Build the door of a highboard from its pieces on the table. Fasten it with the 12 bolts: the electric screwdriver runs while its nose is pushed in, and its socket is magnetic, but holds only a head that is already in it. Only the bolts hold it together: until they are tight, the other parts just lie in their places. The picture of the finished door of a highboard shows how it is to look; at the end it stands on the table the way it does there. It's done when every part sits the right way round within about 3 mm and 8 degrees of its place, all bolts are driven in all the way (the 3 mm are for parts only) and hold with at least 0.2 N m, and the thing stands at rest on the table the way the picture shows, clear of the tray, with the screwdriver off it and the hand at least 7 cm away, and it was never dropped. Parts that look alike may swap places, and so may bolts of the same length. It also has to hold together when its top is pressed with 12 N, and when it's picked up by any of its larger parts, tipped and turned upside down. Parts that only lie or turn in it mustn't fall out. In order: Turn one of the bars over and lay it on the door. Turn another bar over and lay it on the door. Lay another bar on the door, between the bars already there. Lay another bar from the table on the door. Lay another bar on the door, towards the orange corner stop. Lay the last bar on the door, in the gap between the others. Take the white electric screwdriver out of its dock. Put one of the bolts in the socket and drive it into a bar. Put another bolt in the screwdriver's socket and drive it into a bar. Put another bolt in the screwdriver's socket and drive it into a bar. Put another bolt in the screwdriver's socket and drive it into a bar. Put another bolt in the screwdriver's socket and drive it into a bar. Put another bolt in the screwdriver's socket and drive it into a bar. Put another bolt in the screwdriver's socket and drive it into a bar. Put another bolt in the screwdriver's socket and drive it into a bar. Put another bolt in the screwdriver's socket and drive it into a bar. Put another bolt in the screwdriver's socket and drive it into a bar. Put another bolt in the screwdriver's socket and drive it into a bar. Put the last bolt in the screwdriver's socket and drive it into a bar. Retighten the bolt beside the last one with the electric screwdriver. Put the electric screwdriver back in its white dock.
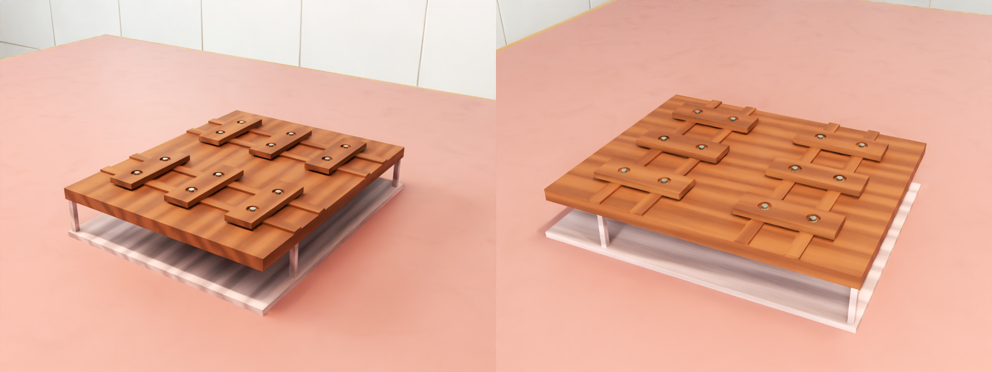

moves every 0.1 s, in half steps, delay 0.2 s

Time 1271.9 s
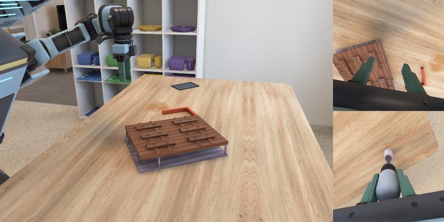C522 R389574358501600499443500418036e329547318 L459573511500600500516500599060e419533575

R498542500
R500532500
R500526500
R500522500
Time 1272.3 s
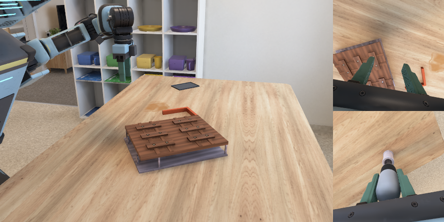C522 R388585358501600499444500417036e326551317 L459573511500600500516500599060e419533575

R500516502
hold
hold
hold
